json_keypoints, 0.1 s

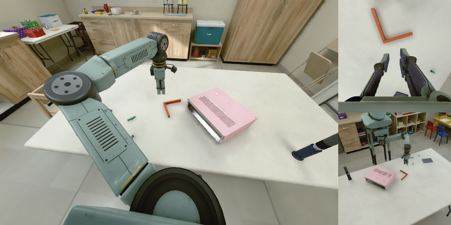R 756 127 169, 1 -1 -100, -99 -13 -1, 26. Base. Camera 233 11 575, 65 9 -75, 13 -99 0
{"arm": {"points": [754.7, 128.2, 288.7, 778.3, 130.4, 168.9, 733.1, 124.5, 168.6]}, "base": [0.0, 0.0, 0.000]}

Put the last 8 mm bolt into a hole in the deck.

{"arm": {"points": [745.2, 177.3, 286.6, 766.5, 183.0, 166.5, 723.5, 171.9, 166.6]}, "base": [0.0, -0.3, 0.000]}
